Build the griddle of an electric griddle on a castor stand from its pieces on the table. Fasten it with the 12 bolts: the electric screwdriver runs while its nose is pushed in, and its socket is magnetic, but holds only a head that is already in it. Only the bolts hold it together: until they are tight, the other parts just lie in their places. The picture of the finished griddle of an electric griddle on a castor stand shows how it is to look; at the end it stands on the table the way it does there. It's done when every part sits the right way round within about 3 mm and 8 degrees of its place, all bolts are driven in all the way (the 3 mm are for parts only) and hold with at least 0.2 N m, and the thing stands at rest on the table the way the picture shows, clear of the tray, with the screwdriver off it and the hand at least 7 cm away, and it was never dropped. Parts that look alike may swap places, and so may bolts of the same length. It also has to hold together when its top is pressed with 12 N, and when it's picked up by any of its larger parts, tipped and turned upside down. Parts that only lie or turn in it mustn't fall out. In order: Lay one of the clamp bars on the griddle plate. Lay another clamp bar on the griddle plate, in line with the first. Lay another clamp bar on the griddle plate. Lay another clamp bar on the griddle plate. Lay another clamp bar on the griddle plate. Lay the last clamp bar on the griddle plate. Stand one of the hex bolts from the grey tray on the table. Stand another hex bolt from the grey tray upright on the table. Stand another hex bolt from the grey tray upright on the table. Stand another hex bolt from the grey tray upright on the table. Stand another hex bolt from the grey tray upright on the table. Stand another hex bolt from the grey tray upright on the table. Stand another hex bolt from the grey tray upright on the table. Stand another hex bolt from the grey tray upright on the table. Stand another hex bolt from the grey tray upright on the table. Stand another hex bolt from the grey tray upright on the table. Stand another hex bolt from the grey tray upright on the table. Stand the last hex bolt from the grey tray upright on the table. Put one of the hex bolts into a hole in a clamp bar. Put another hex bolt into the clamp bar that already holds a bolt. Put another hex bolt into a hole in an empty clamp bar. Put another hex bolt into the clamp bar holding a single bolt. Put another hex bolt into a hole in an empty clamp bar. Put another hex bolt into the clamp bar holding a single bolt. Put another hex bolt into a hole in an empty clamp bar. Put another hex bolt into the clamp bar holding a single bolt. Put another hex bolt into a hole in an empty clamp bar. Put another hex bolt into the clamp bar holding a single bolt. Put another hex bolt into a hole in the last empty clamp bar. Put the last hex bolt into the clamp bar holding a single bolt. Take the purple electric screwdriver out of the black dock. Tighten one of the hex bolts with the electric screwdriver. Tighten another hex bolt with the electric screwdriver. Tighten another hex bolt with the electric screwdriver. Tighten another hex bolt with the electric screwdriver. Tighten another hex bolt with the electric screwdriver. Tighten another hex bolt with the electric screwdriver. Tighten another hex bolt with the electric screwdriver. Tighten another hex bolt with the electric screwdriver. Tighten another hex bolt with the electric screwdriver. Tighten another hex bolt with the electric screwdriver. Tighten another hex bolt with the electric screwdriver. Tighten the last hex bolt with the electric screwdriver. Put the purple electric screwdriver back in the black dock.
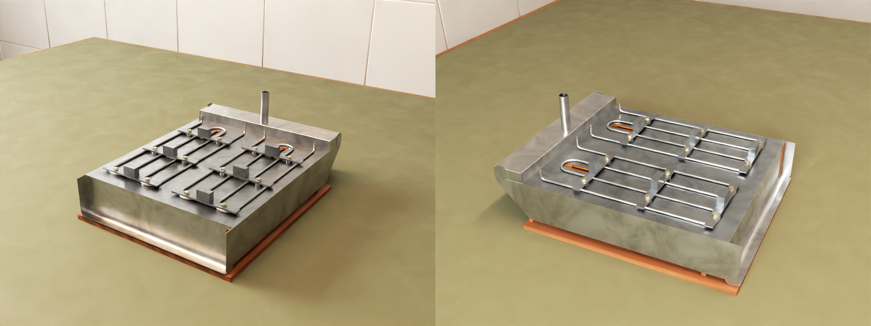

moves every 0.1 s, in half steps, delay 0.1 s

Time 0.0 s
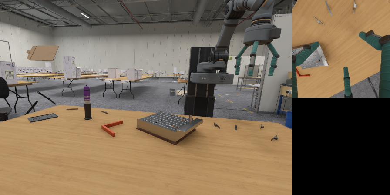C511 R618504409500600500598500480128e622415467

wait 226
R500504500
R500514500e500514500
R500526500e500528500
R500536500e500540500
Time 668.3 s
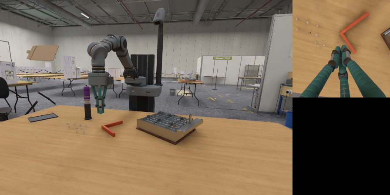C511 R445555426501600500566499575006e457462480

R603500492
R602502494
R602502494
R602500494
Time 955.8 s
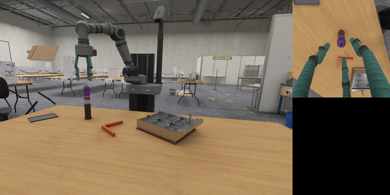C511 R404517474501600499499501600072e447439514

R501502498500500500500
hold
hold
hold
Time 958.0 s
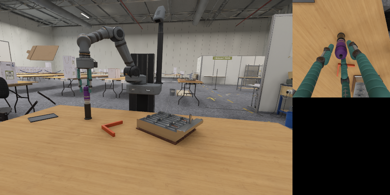C511 R404537474499600501498499600048e446442510

R500546500
R501546498
R500540500
R500528500
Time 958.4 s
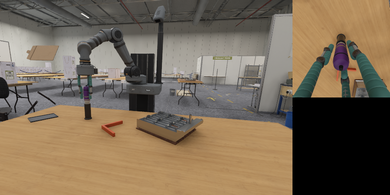C511 R404547474499600501498499600048e443444507

R500516500
hold
hold
R500500500
hold
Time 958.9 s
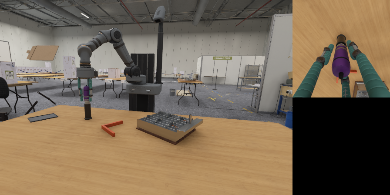C511 R404549474499600501498499600048e443445507

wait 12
R500500500500500500460
R500500500500500500460
R500500500500500500460
R500500500500500500460
R497500500500500500463
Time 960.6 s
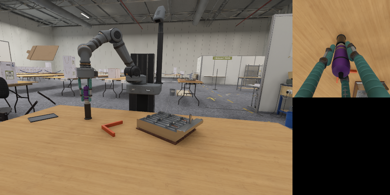C511 R404549474499600501498499600037e443445507

hold
hold
hold
hold
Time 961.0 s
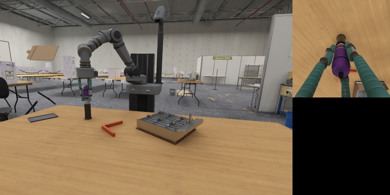C511 R404549474500600501498499600036e443445506

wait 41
R499496502
R499486502
R499470502
R500450500
R501438498
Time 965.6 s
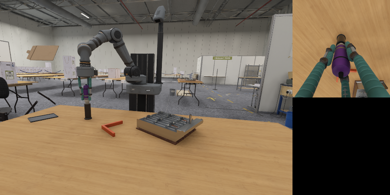C511 R404545474499600501498499600036e444443508

R500430500
R500428500
R503430500
R508436496e516494505
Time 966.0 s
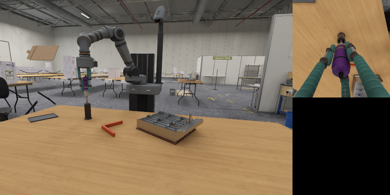C511 R404530474499600500498500600036e447440512

R520452487
R534470478
R551486466502500501500
R565496456
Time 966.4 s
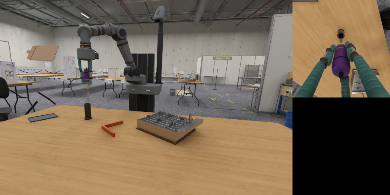C511 R410521470499600501498499600036e453439511

R580500450
R588500446
R589500444
R589502444
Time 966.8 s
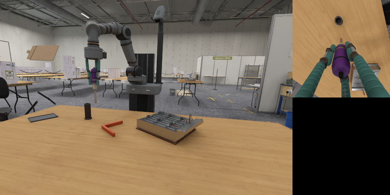C511 R427521459498600501498499600036e462440506

R588502443
R588500443
R586500445
R588500446
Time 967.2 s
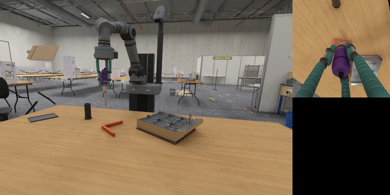C511 R447522446499600502498498600036e471442499

R588500443
R589498442
R589500442
R586500442
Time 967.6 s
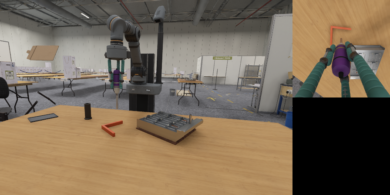C511 R464522435499600502499498600036e477445492

R586500445
R580500450
R567500458
R552498467
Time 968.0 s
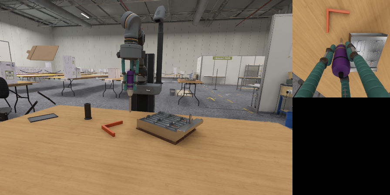C511 R485523422498600502498498600036e487456478

R534498478
R520498487
hold
hold
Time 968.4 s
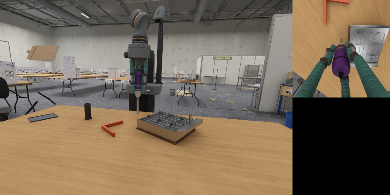C511 R492523418499600501498498600036e490460475

hold
hold
hold
hold
B500502500
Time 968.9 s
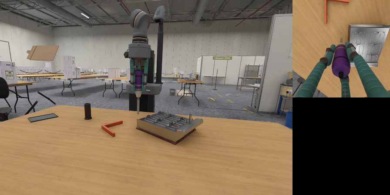C511 R491523418499600501498499600036e490460475

B500504500
B500505500
B500505500
B500506500
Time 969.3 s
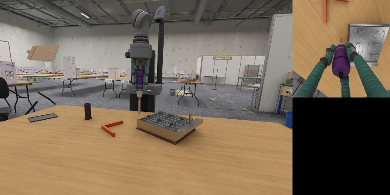C511 R493523417499600501498499600036e492460474

B501508500
B501509500
B499509500
B500509500
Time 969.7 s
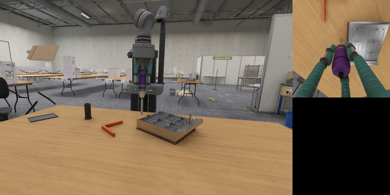C511 R497523417499600502498498600036e495460474

B501510500
B500510500
B500510500
B500510500
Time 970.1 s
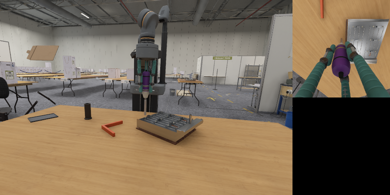C511 R501523416499600501498499600036e499460473

B500510500
B500510500
B500510500
B500509500
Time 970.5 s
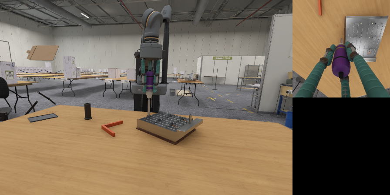C511 R506523415499600501498499600036e504460472

B500507500
B500506500
B500506500
B500505500
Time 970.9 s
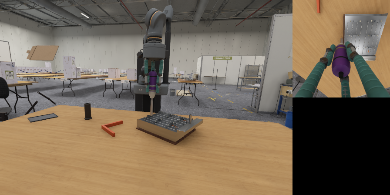C511 R508523414499600501498499600036e507460471

B500503500
hold
B500501500
hold
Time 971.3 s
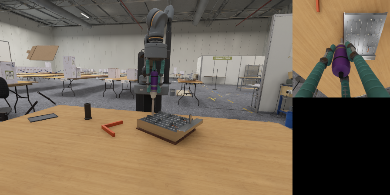C511 R509523414499600501498499600036e508460471

B500502500
B500503500
B500505500
B500506500
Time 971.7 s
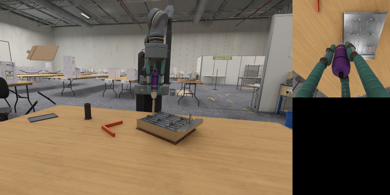C511 R510523414499600501498499600036e508460471

B500507500
B500507500
B500508500
B500509500
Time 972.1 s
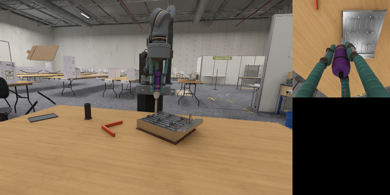C511 R514523413499600501498499600036e512460470

B500510500
B500510500
B501510500
B501510500
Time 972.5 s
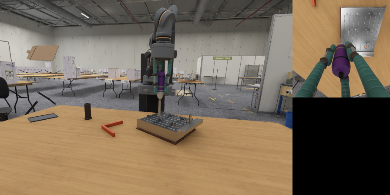C511 R518523413499600501498499600036e515460470

B499510500
B500510500
B501510500
B500509499
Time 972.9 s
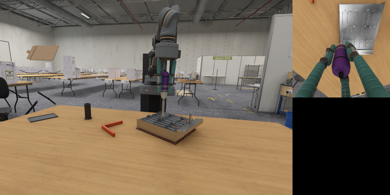C511 R523523411499600501498499600036e521460469

B500508499
B500507500
B500507501
B500506500
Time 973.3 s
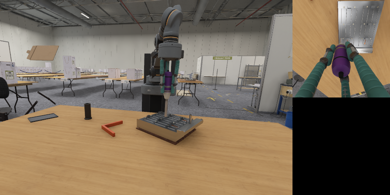C511 R526523411499600501498499600036e524460468

B500504500
B500503500
hold
B500501500
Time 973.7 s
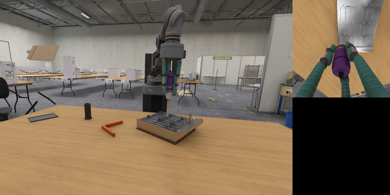C511 R527523411499600501498499600036e525460468

B500502500
B500505500
B500507500
B500508500
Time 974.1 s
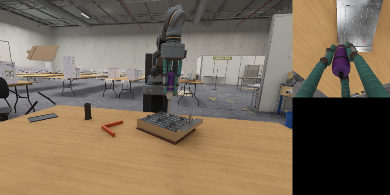C511 R528523410499600501498499600036e526460468

B500508500
B500507500
B500504500
hold
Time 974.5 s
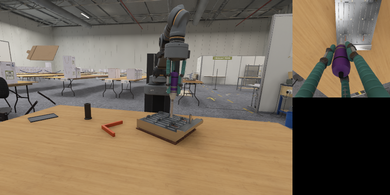C511 R532523410499600501498499600036e530460467

hold
hold
hold
hold
